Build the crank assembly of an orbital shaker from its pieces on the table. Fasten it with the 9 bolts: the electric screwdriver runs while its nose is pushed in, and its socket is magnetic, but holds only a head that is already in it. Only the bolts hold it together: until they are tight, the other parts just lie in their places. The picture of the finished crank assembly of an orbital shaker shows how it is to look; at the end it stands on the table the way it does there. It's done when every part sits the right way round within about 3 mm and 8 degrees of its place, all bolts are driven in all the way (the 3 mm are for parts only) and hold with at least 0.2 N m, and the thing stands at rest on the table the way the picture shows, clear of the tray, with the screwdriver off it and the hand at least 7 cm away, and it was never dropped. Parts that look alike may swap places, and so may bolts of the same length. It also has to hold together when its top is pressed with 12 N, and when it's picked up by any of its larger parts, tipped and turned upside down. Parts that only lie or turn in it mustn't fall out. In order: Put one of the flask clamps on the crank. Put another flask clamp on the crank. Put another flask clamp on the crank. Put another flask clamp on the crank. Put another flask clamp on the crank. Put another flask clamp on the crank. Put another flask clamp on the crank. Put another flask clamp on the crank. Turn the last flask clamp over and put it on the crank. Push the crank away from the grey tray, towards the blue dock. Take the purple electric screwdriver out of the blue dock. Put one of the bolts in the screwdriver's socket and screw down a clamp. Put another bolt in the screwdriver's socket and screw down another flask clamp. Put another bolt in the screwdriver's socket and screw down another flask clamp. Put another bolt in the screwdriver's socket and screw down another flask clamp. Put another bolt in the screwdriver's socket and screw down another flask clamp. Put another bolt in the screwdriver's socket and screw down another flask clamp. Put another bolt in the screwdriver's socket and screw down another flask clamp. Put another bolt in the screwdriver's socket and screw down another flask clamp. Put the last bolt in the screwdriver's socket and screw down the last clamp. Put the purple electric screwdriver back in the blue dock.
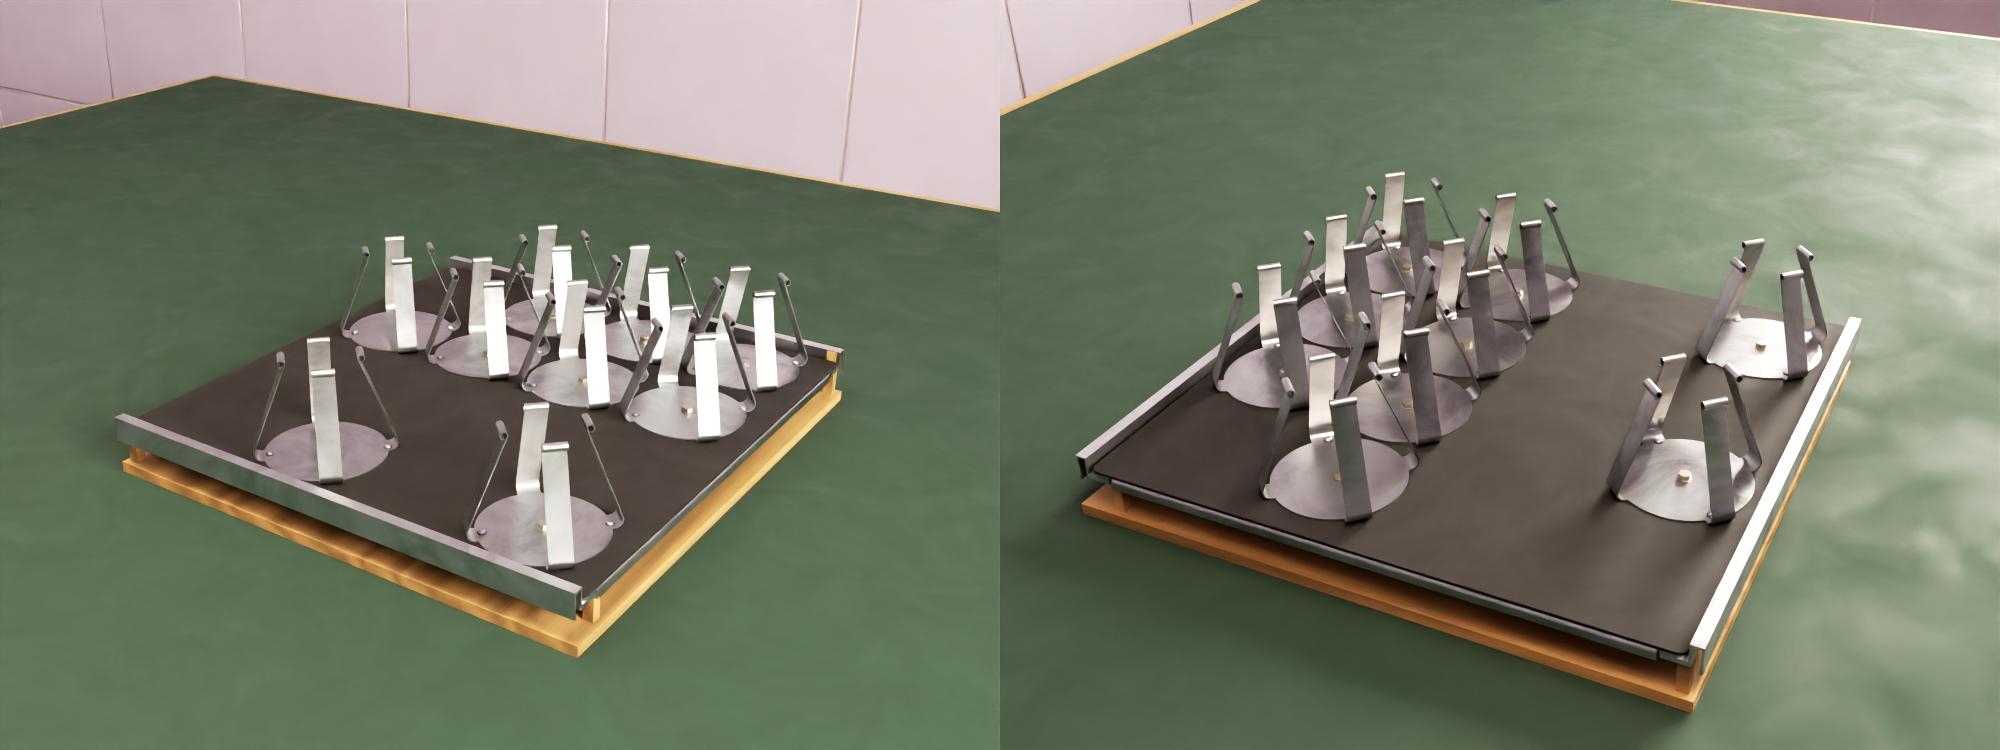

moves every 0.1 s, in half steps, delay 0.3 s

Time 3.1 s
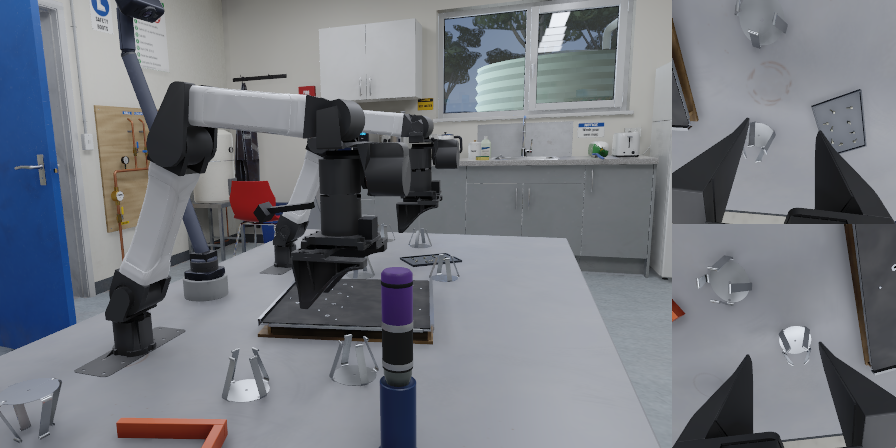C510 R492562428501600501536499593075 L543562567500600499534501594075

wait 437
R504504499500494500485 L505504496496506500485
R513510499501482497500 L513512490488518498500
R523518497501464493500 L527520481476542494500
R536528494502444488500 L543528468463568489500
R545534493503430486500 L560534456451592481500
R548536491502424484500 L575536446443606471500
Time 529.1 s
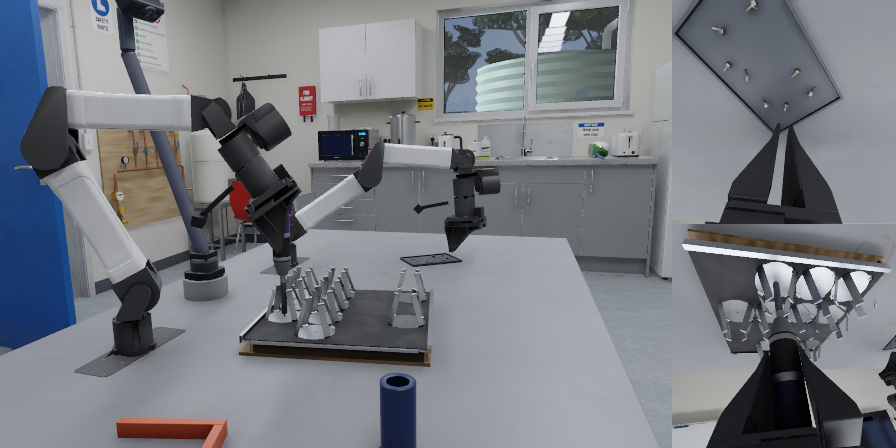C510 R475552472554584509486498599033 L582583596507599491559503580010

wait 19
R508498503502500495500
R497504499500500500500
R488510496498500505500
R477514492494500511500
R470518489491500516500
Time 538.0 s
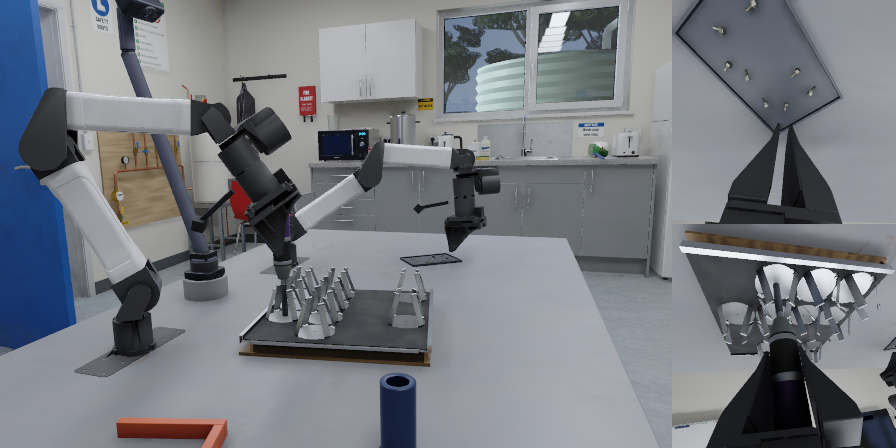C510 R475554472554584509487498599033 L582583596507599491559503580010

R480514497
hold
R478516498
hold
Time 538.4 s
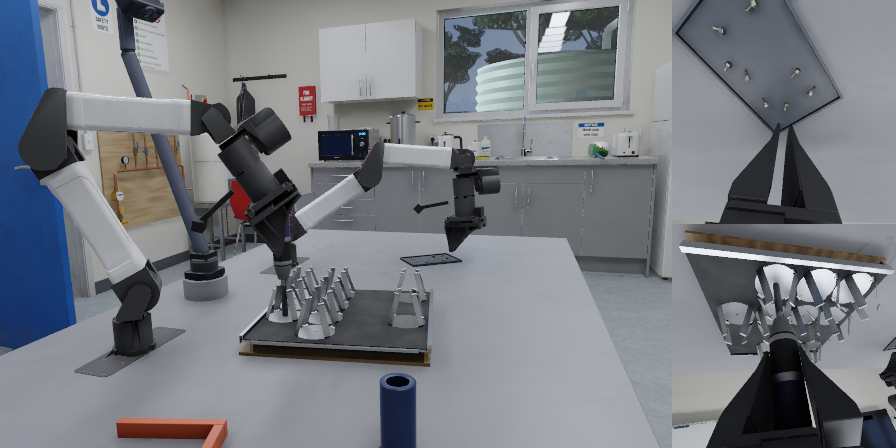C510 R475554472554584509485498599033 L582583596507599491559503580010

hold
R478514494
hold
hold
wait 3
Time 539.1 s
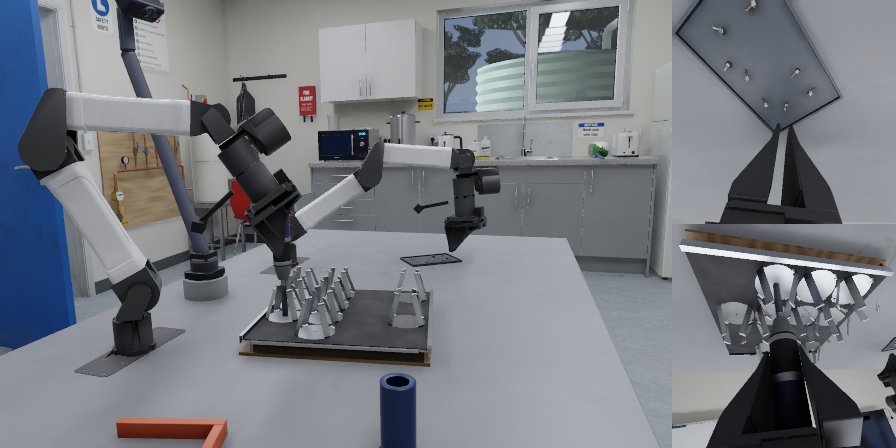C510 R475554472554584510485498599033 L582583596507599491559503580010

hold
hold
hold
hold
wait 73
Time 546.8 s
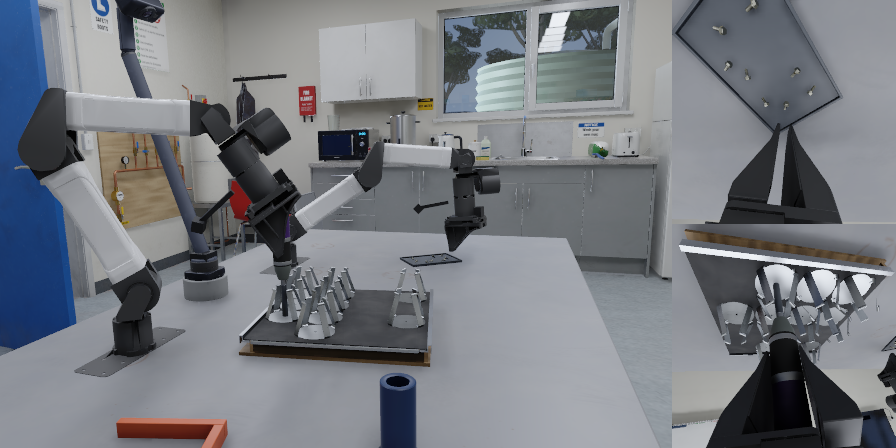C510 R475554472554584510485498599033 L582583596507599491559503580010

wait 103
R479514496
R483510496499502509500 L502504506
R490506497500502506500 L499512509
R498498501503502501500 L496518510
R505490502503502497500 L498518512
R513484506503502492500 L504512509
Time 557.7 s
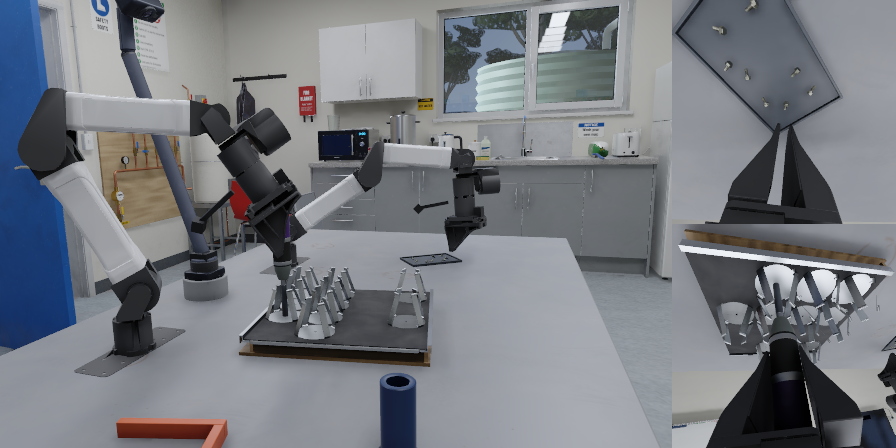C510 R475554472554584510485498599033 L582584596507599491559503580010

R517480506504502490500
R517478504503504492500
R513476501502504495500 L510496503501502493500
R512464502500504496500
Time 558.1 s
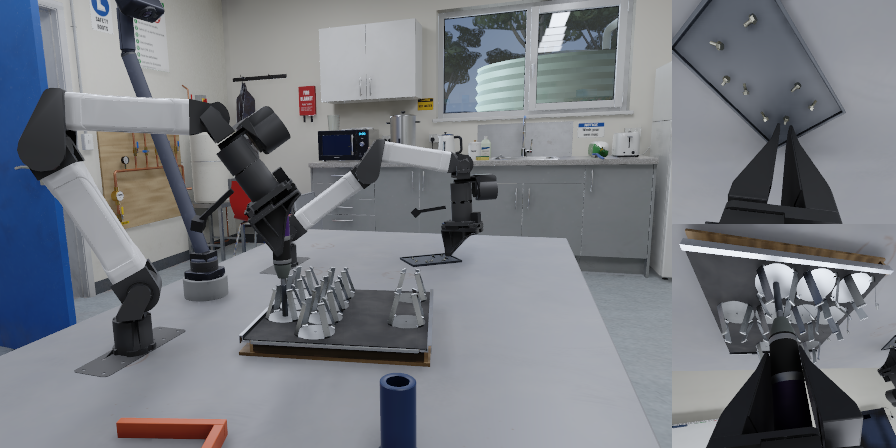C510 R475553472555583510485498599033 L580587597505599491559504581010

R507456501499504498500
R502444499497502499500
R499434498
R499430498496500500500
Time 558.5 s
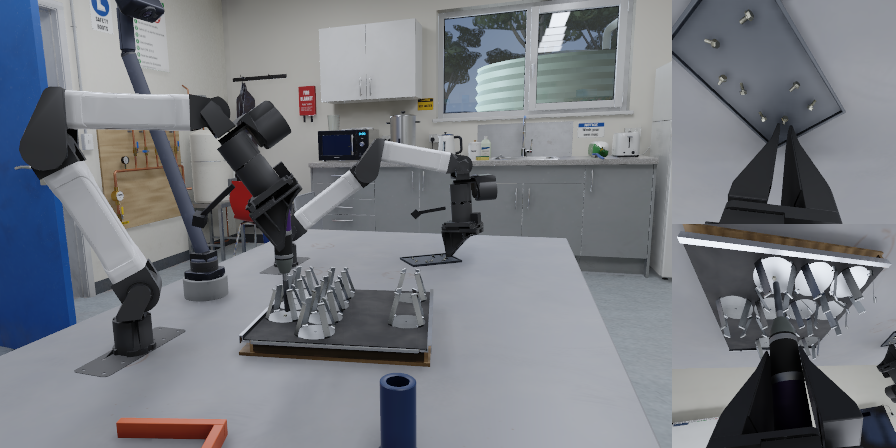C510 R476550473556583510486498599033 L580587597507599491559503580010

R499428496
R498440494
R495454493
R495474493
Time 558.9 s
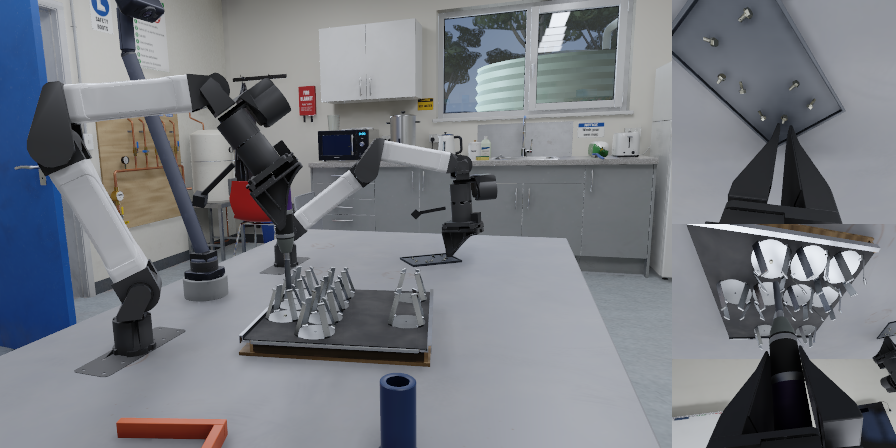C510 R477540473556582510485498599033 L581587597507599491559503580010

R496486495
hold
hold
hold
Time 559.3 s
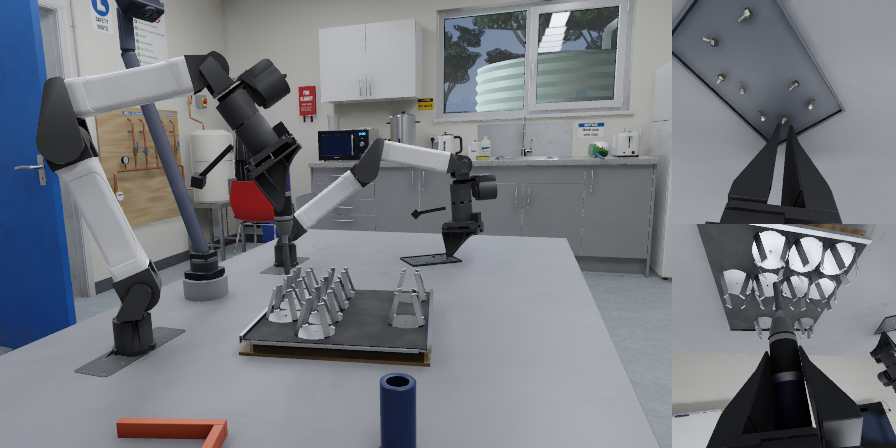C510 R476533473555583509485499599033 L581587597507599491559503580010

hold
hold
hold
hold
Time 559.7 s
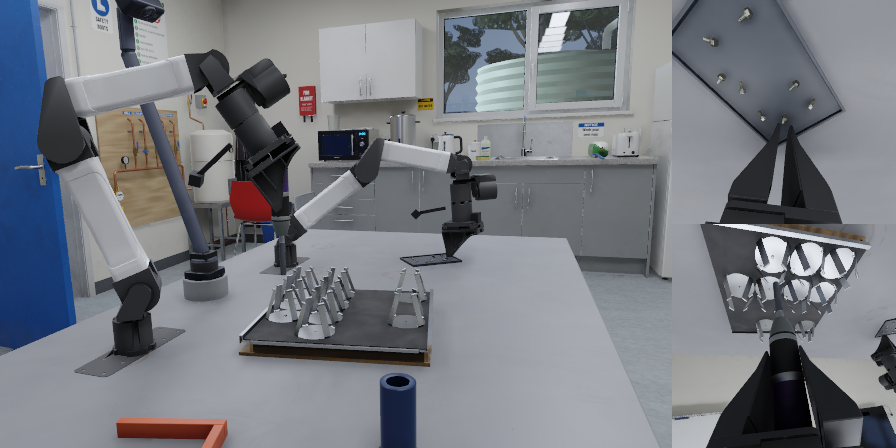C510 R475533473554584509485499599033 L581587597507599491559503580010

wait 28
R508492499500502496500
hold
hold
R508494499
hold
hold
hold
hold
hold
hold
hold
hold
L504500500
L504504499
L504506499
L504506500
L505506502
L505506502
hold
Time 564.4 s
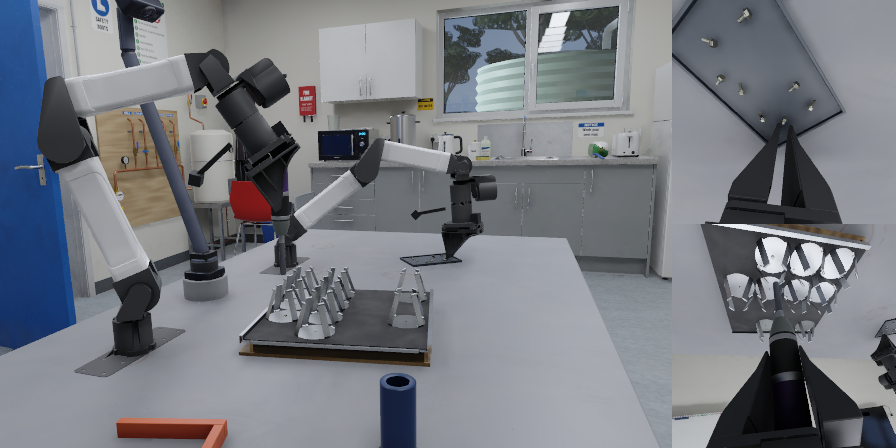C510 R475533472554584509486499599033 L581588597507599491560503580010

hold
hold
L507498501
L507496501
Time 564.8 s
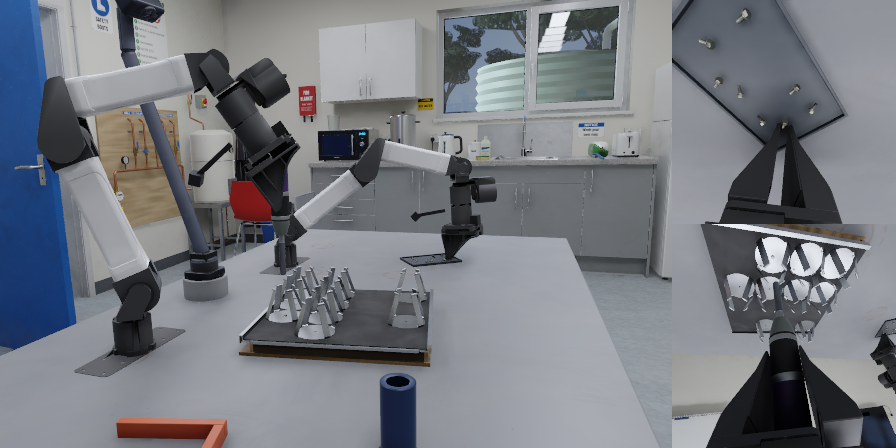C510 R475533472554584509486499599033 L580589597507599491560503580010

L507496501501502497490
L505498502
hold
hold
hold
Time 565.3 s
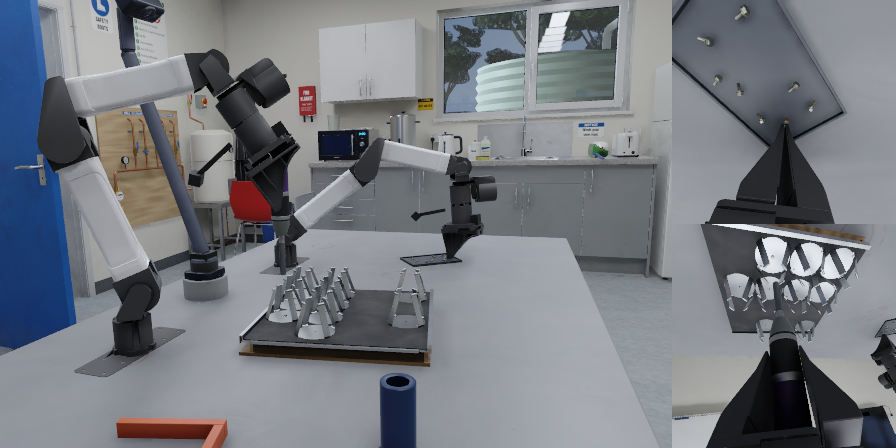C510 R475533472554584509486499599033 L581589597508599491560502580001

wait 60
R515492505501500493500
R528490517504498490500
R549490530507498486500 L501500502
R578488549511496478500 L500498500
R606488565517494472500 L497494499501500502500
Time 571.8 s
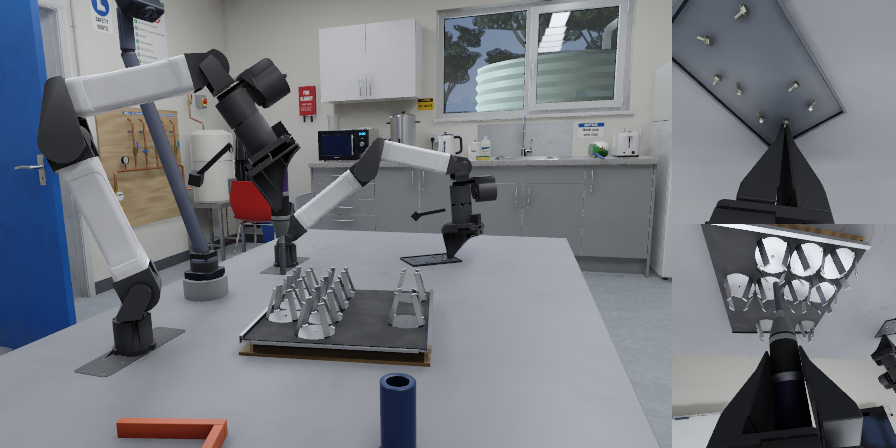C510 R475533473554584509485499599033 L581589597508599491560502580001

R629486580520492464500 L497488497499500503500
R642484592525490460500 L496476495497498503500
R647478603527488455500 L491460493493492503500
R648472611531488453500 L483454483489478504500
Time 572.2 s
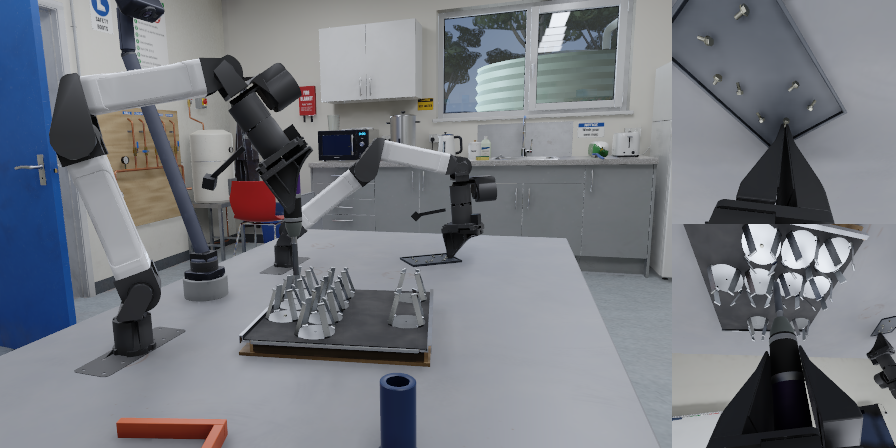C510 R482535478555582512483497598033 L581588597508599491560502580001

R646466616533486452500 L471458466479458506500
R643462621534486452500 L462466448470434510500
R640460625536484451500 L455476430460410512500
R636460629538482450500 L455482415451392518500
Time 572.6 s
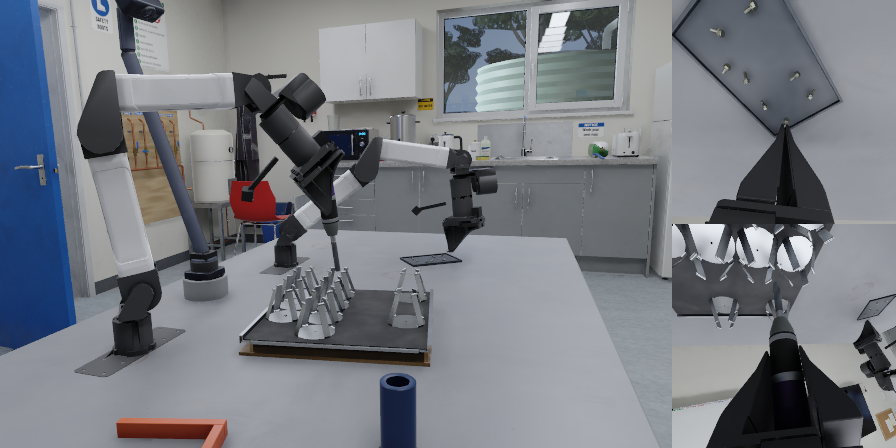C510 R498537490564574522476492597033 L581583596509599489557504582001

R633462634537482448500 L460482406445380520500
R629460640539480448500 L469476402440374522500
R621456645541480447500 L474472403438374527500
R609450648543478446500 L475466405435374532500
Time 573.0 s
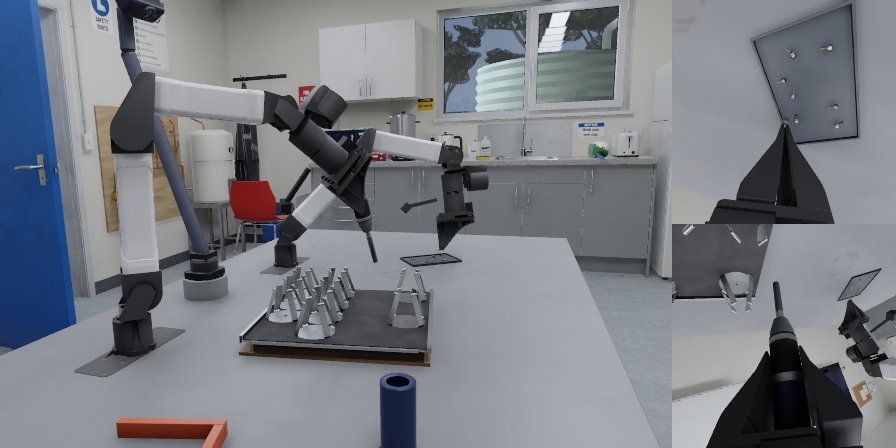C510 R515539505571562534468485594033 L572580589508597477523521595001

R597450651547476445500 L476460408432378540500
R584450645546476447500 L475452415431384543500
R568452628543478451500 L478444423432392545500
R555448601537484457500 L483442431437406542500
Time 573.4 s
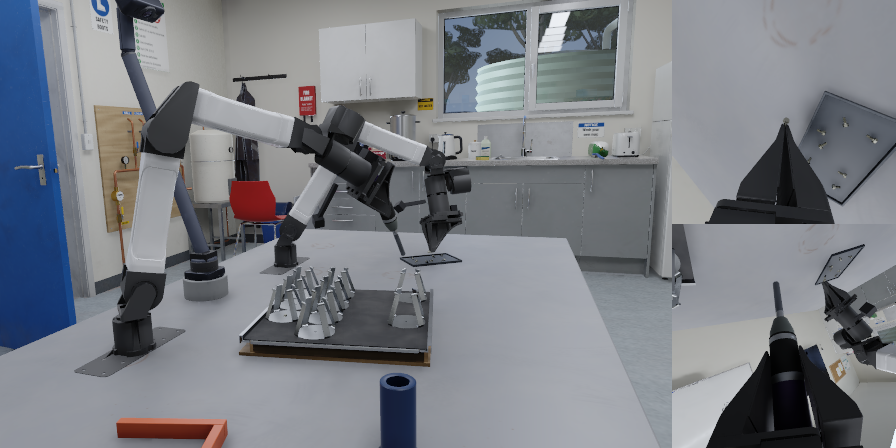C510 R529542524575546547457479588033 L563578577512590458465543583001

R545444568 L490444442447428534500
R536442542523496471500 L496452452460448525500
L499462466474468515500
R519448516 L500472478485482510500
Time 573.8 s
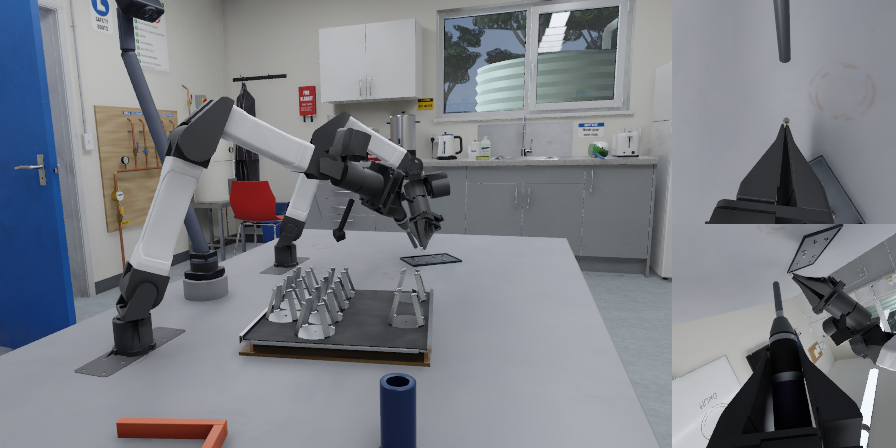C510 R537545540575530559446475580033 L556573567517579442423548542001

hold
L501488493
hold
hold
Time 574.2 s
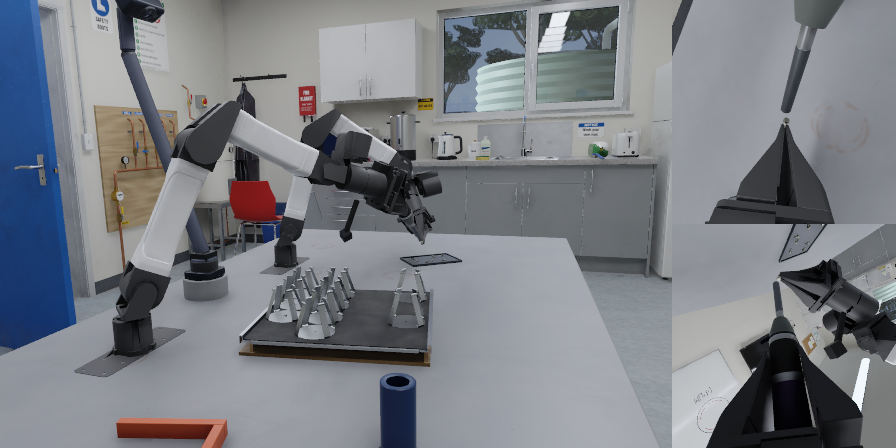C510 R539544543576524561444475579033 L555569562521573435413544523001

hold
hold
hold
hold
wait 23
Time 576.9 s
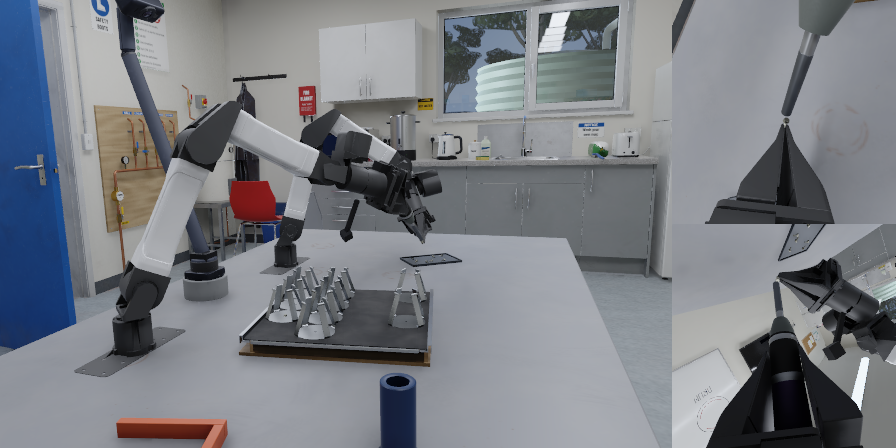C510 R540543543576523561444475579033 L555568562521573435413544522001

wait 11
L503494497
L504496494
L506498493
L510500492
L510502494
hold
hold
hold
hold
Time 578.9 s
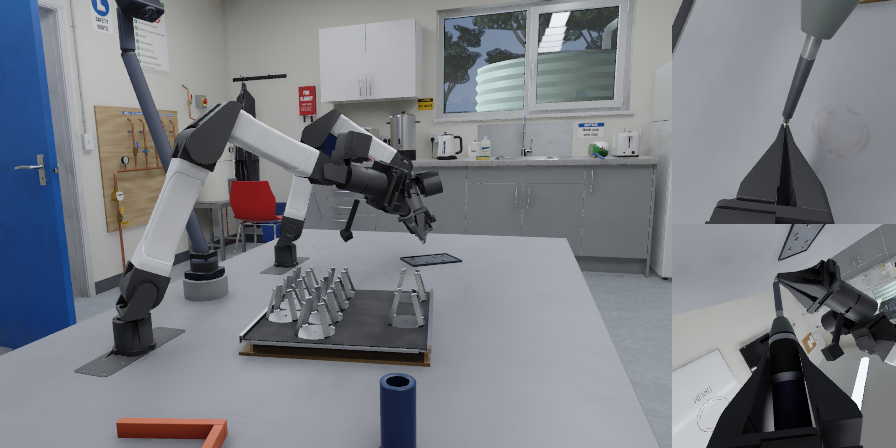C510 R540543543576523561444475579033 L555568561520573435413543522001

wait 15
L501494497
L497492497
L494492496
L492490497
L494490496
L496490495
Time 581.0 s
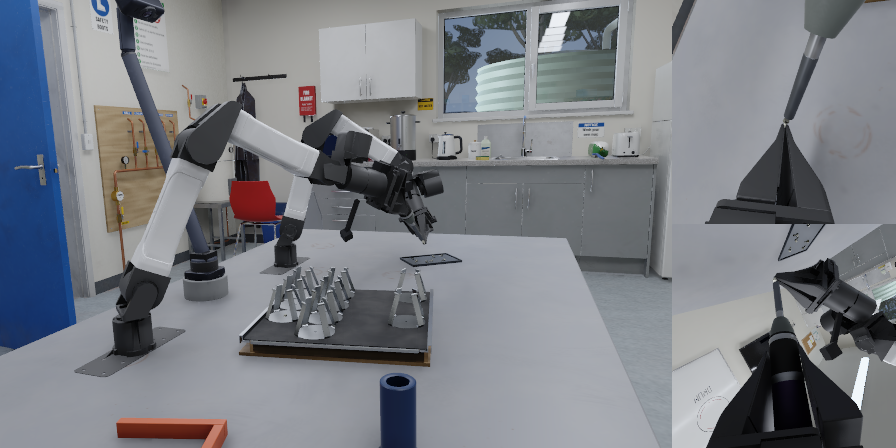C510 R540543543576523561444475579033 L555568561520573435413544521001

R508462510 L494488491494500500500
R507466508510500487500 L494486490492500501500
R507470506509500490500 L493484488488502503500
R507476506508498493500 L493480488488502503500
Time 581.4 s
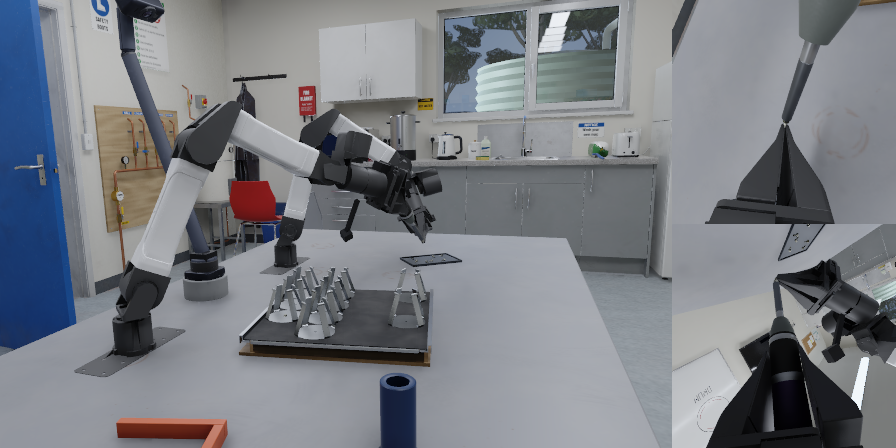C510 R540543543576523561444475579033 L555567561521573435413544522001

R504478505505496491500 L491476484490506506500
R502482506503494490500 L489474483490510508500
R500482506500490489500 L489474483492512512500
R500488506497488488500 L483480483493514514500
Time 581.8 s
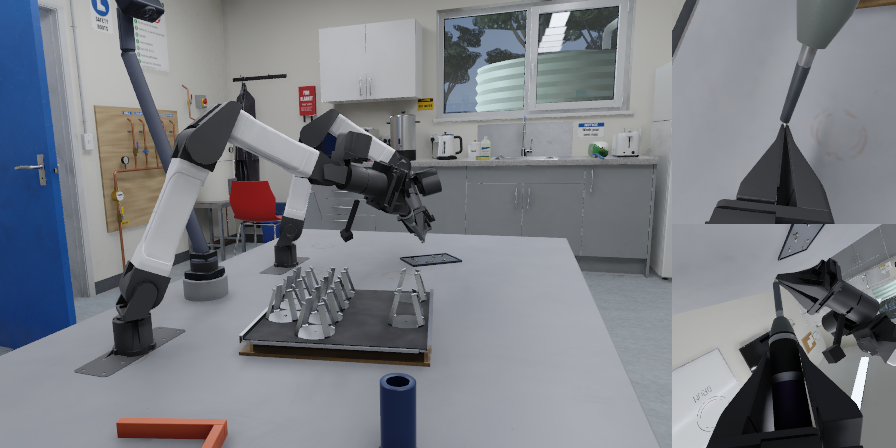C510 R540543543576523561444475579033 L554567560520572434413544521001

R499490507496486489500 L479484485495516515500
R499490507496486489500 L477486486495516515500
R499492507496486489500 L477486486496516517500
R499492507496488489500 L477486486495514515500
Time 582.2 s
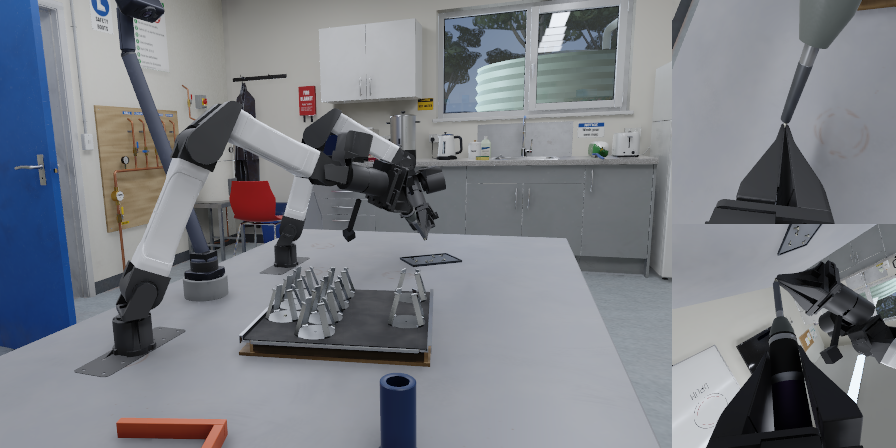C510 R540542542576521562442477578033 L556566560517574435413542524001

L478486487494512513500
R499488509498492490500 L478488489494508511500
R501478508502494488500 L484496493497506508500
R504470509504496488500 L488500498500504504500
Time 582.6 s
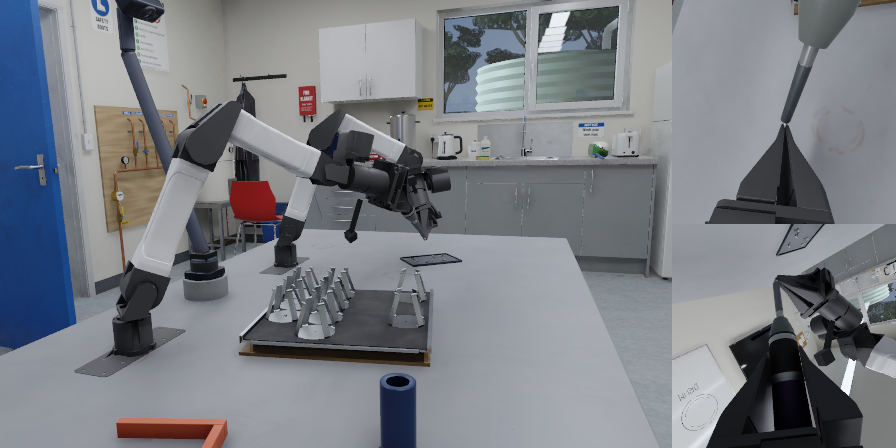C510 R540542542574520565438480576033 L556566560511576436413538530001

R505470507506496487500 L490500497
hold
hold
L492498497
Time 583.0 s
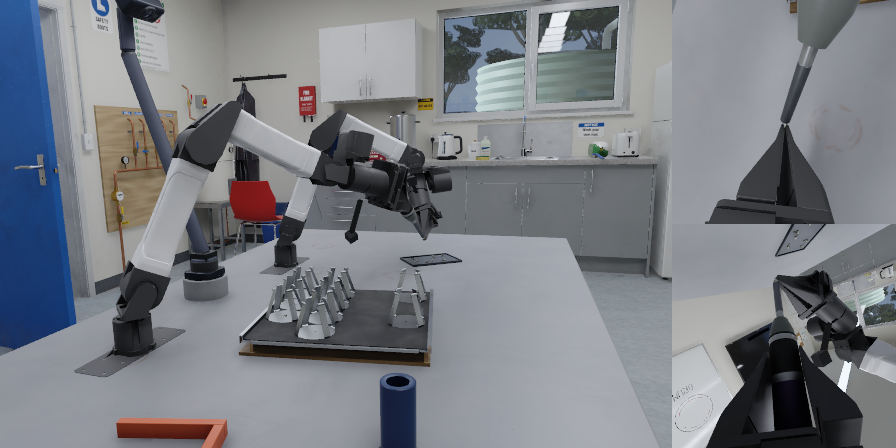C510 R540542542573520566437482576033 L555566560509577437413537532001

R506470509
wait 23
R505480507503496492500 L493494494494502502500
R500494506501496497500 L494490490491502504500
R499504507498496501500 L496488489
R494510507499494503500 L497486488490502502500
R493512505498494505500 L497484488
R491514506498494505500 L497484488489502500500
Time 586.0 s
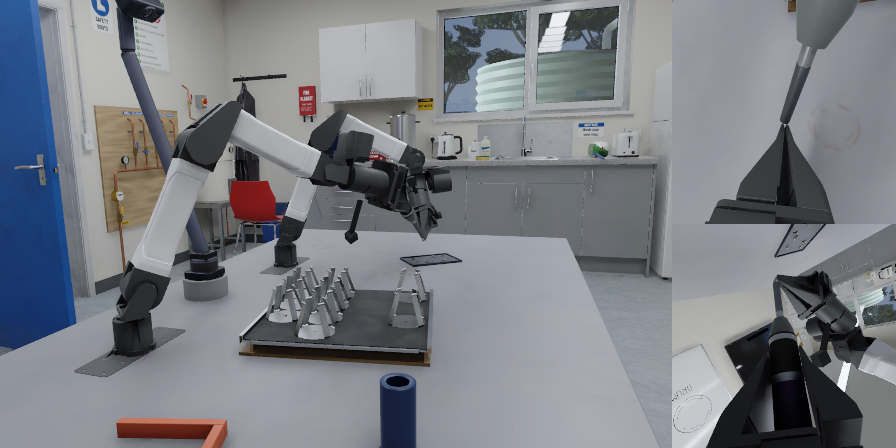C510 R540542542572520566437482575033 L555566560509578438413536533001

R493506505499496503500 L496484489490502502500
R499494507501496497500 L491486488
R502486506503500497500 L488486487488500503500
R502482506507502495500 L483484485484498504500
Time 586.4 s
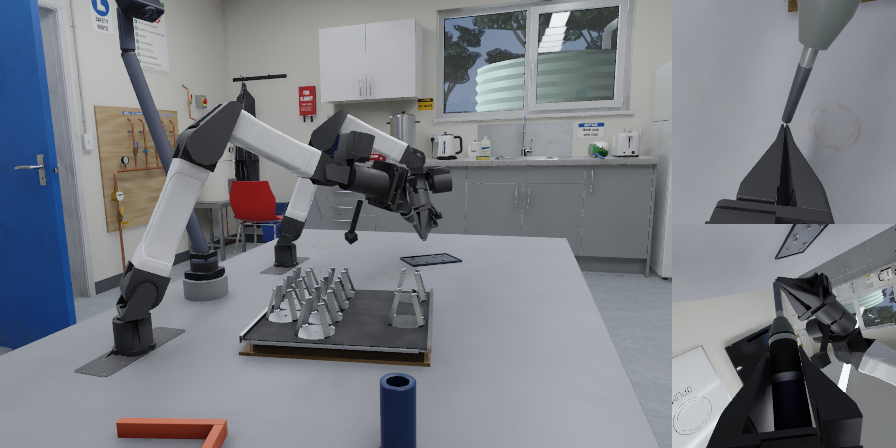C510 R540543543572522566436482575033 L555566560509578438413536533001

R504480505507504497500 L483482485483496500500
R506478504510506498500 L487478484480494499500
R507478506513508499500 L490476485480492497500
R509478505513510499500 L491476484477492496500
L493474483
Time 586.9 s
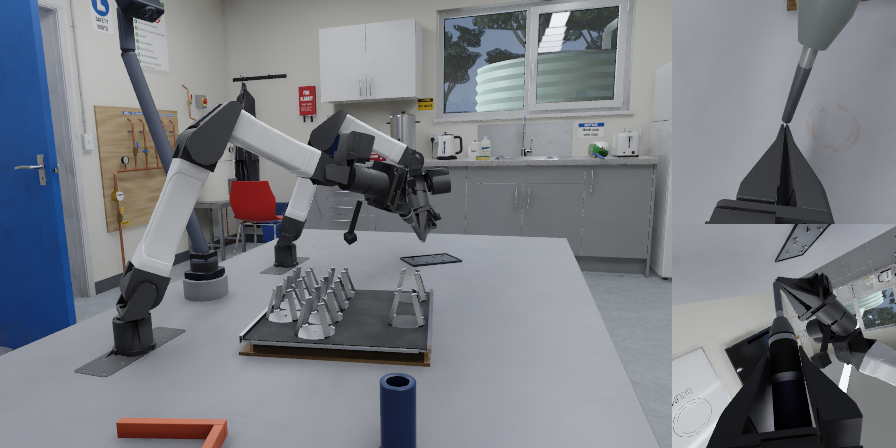C510 R539544543572522566437481575033 L554567560509577437412536532001

L495476483482496499500
R510468503510506492500 L499480486487498499500
R512460504510504487500 L501488491493498499500
R512456504510504487500 L502490495495500498500
